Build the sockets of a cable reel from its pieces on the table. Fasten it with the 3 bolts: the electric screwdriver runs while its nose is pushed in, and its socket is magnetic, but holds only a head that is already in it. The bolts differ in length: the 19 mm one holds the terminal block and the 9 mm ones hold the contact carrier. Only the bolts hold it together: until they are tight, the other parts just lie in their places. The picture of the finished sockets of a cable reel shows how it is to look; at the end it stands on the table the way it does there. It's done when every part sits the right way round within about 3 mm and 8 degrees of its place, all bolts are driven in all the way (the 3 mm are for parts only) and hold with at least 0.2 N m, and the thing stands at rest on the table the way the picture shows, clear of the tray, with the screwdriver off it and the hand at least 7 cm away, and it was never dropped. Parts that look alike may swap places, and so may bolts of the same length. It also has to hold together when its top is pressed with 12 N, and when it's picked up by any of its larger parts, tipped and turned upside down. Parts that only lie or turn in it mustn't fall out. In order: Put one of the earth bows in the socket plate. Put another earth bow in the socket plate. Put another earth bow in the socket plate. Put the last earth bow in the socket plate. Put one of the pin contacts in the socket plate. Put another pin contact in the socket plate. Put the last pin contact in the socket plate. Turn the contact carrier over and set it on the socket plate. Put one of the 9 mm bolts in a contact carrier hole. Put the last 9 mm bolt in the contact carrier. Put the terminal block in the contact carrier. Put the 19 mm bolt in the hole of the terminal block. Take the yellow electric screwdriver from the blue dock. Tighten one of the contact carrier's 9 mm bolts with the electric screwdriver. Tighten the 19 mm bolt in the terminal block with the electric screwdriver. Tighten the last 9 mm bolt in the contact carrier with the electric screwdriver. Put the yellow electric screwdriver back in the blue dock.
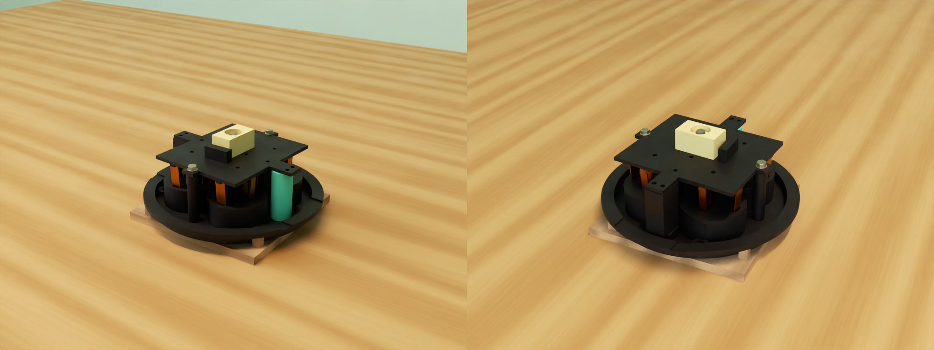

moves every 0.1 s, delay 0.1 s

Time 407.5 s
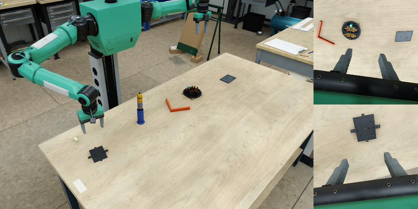C536 R422702474494599512414500449078e342629505 L572640643504600492585501552058e561617734

R498530499500500500504
R499530498
R499530499499501499500
R498526498
R498523499
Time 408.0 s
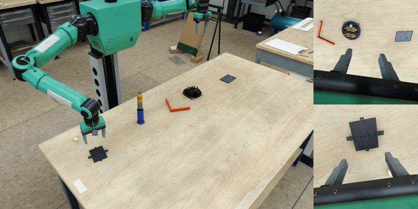C536 R422719473494599512414501449082e346633505 L572640643504600492585501552058e561616735

R499516500
R499510501500500500505
hold
R499500500
R499499501500500500497
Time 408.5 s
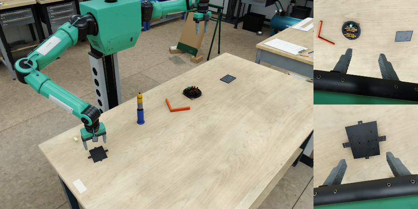C536 R421727473494599512413501450087e347636505 L572640643504600492585501552058e561616735

hold
hold
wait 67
R499500500
R499502500
R499503501
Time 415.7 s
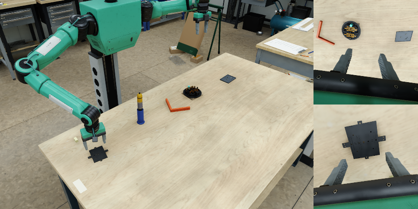C536 R421727473494599512413501450084e347636505 L572640643504600492585501552058e561616735

R500504501
R500504500
R500505500
R500505501
R500505501
